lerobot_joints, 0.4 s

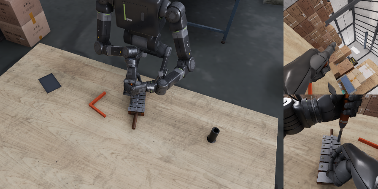R joints 22 3 -62 112 -4 -78 75, 344 153 56, -1 50 -87, 100 3 0, 0, tips 18 40 106, 20 50 107, 7 44 64, -10 42 57, -22 41 52. L joints 11 25 -10 101 118 -42 8, 464 98 219, -8 -98 16, -99 6 -12, 0, tips 68 -94 79, 22 -33 69, 5 -29 60, -12 -28 58, -29 -50 72. Torso joints 283. Base. Camera 1167 517 1083, -58 -25 -77, -40 91 1
{"right_j1.pos": 22.1, "right_j2.pos": 2.6, "right_j3.pos": -61.9, "right_j4.pos": 111.6, "right_j5.pos": -4.3, "right_j6.pos": -77.9, "right_j7.pos": 75.2, "right_grip.pos": 0, "right_thumb_x.pos": 17.9, "right_thumb_y.pos": 40.1, "right_thumb_z.pos": 106.2, "right_index_x.pos": 20.4, "right_index_y.pos": 49.6, "right_index_z.pos": 107.2, "right_middle_x.pos": 6.8, "right_middle_y.pos": 44.5, "right_middle_z.pos": 64.3, "right_ring_x.pos": -10.2, "right_ring_y.pos": 42.1, "right_ring_z.pos": 57.3, "right_little_x.pos": -21.5, "right_little_y.pos": 41.1, "right_little_z.pos": 52.4, "left_j1.pos": 10.8, "left_j2.pos": 24.6, "left_j3.pos": -10.0, "left_j4.pos": 101.2, "left_j5.pos": 117.7, "left_j6.pos": -41.8, "left_j7.pos": 8.4, "left_grip.pos": 0, "left_thumb_x.pos": 68.1, "left_thumb_y.pos": -93.9, "left_thumb_z.pos": 79.2, "left_index_x.pos": 21.6, "left_index_y.pos": -32.9, "left_index_z.pos": 68.8, "left_middle_x.pos": 4.8, "left_middle_y.pos": -29.1, "left_middle_z.pos": 60.3, "left_ring_x.pos": -11.7, "left_ring_y.pos": -27.6, "left_ring_z.pos": 58.0, "left_little_x.pos": -29.4, "left_little_y.pos": -49.8, "left_little_z.pos": 72.4, "t1.pos": 282.7, "forward.pos": 0.0, "left.pos": 0.0, "turn_left.pos": 0.0}

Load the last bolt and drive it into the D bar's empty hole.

{"right_j1.pos": 22.1, "right_j2.pos": 2.6, "right_j3.pos": -61.9, "right_j4.pos": 111.6, "right_j5.pos": -4.3, "right_j6.pos": -77.8, "right_j7.pos": 75.2, "right_grip.pos": 0, "right_thumb_x.pos": 18.1, "right_thumb_y.pos": 43.8, "right_thumb_z.pos": 104.1, "right_index_x.pos": 20.5, "right_index_y.pos": 46.9, "right_index_z.pos": 105.7, "right_middle_x.pos": 6.8, "right_middle_y.pos": 44.0, "right_middle_z.pos": 64.8, "right_ring_x.pos": -10.2, "right_ring_y.pos": 42.2, "right_ring_z.pos": 57.1, "right_little_x.pos": -21.1, "right_little_y.pos": 40.8, "right_little_z.pos": 52.7, "left_j1.pos": 10.7, "left_j2.pos": 24.7, "left_j3.pos": -10.4, "left_j4.pos": 101.8, "left_j5.pos": 117.1, "left_j6.pos": -41.2, "left_j7.pos": 8.8, "left_grip.pos": 0, "left_thumb_x.pos": 64.4, "left_thumb_y.pos": -95.9, "left_thumb_z.pos": 79.6, "left_index_x.pos": 22.2, "left_index_y.pos": -35.0, "left_index_z.pos": 64.0, "left_middle_x.pos": 5.1, "left_middle_y.pos": -32.7, "left_middle_z.pos": 58.2, "left_ring_x.pos": -11.7, "left_ring_y.pos": -30.5, "left_ring_z.pos": 54.5, "left_little_x.pos": -29.4, "left_little_y.pos": -49.8, "left_little_z.pos": 71.7, "t1.pos": 282.8, "forward.pos": -0.1, "left.pos": 0.2, "turn_left.pos": 0.0}
